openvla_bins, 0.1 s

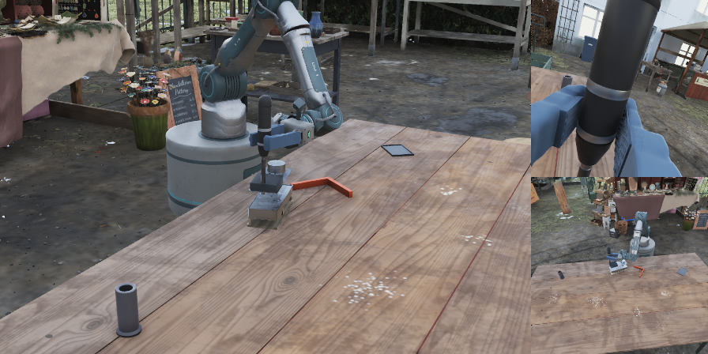R -23 -91 1615, -73 25 -64, -69 -26 68, 30. Base. Camera 703, 1 -94 -34

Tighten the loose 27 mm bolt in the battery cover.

128 126 127 128 128 128 1 128 128 128
